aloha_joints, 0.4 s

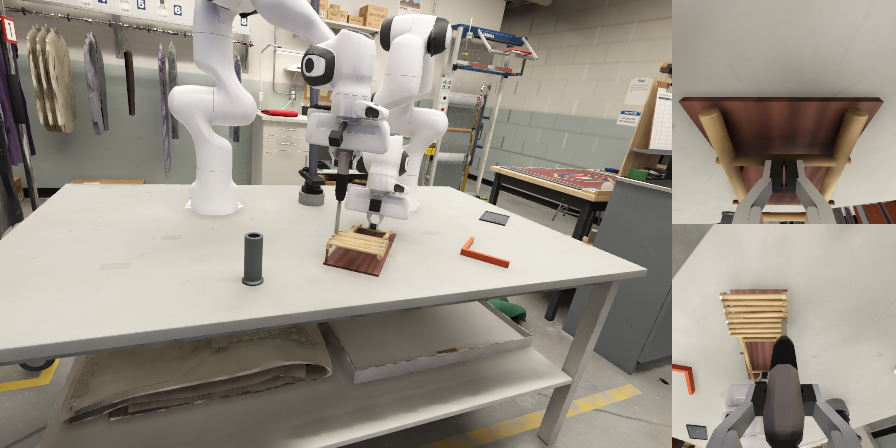R joints -4 -2 37 132 2 50 -111, 479 -82 253, -2 0 -100, -61 -79 1, 28. L joints 45 20 -2 161 2 -15 4, 355 92 36, 19 -15 -97, 61 79 0, 2. Camera 1292 -425 406, -87 36 -33, 35 93 10
[0.794, 0.356, -0.039, 2.802, 0.030, -0.259, 0.077, 0.02, -0.072, -0.029, 0.652, 2.312, 0.040, 0.866, -1.937, 0.35]

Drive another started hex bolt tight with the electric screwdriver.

[0.779, 0.378, -0.030, 2.793, 0.021, -0.268, 0.079, 0.08, -0.072, -0.023, 0.652, 2.322, 0.037, 0.851, -1.936, 0.00]
